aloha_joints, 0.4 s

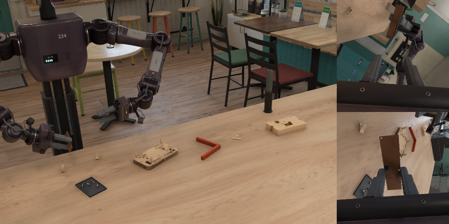R joints 60 51 -77 86 -44 35 142, 517 -78 924, 0 88 -47, 25 45 86, 28. L joints 56 67 -88 103 -8 46 -10, 449 87 970, 6 -99 -14, 49 -9 87, 40. Torso joints 745. Base. Camera 1964 -264 1662, -84 37 -41, 42 90 -5
[0.979, 1.161, -1.542, 1.804, -0.143, 0.798, -0.168, 0.36, 1.041, 0.887, -1.338, 1.507, -0.759, 0.610, 2.473, 0.25, 0.745, 0.000, 0.000, 0.000]

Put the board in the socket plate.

[0.964, 1.050, -1.584, 1.802, 0.014, 0.749, -0.086, 0.36, 0.736, 0.848, -1.138, 1.579, -0.506, 0.782, 2.732, 0.16, 0.742, 0.000, 0.000, 0.000]
